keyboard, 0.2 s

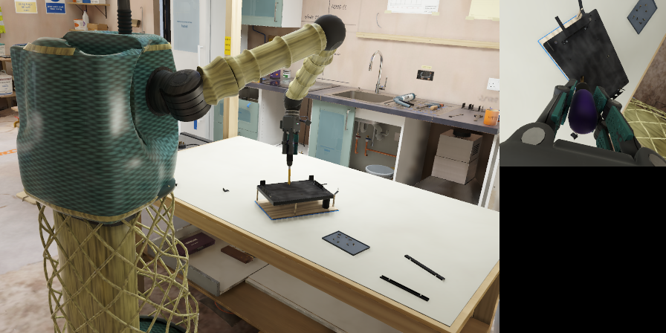R 200 579 1839, -1 95 -31, -50 -28 -82, 32. Base. Camera 800, 1 34 94, 100 -4 0

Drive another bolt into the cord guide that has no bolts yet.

> r4 s10 i4 q3 j1 x32
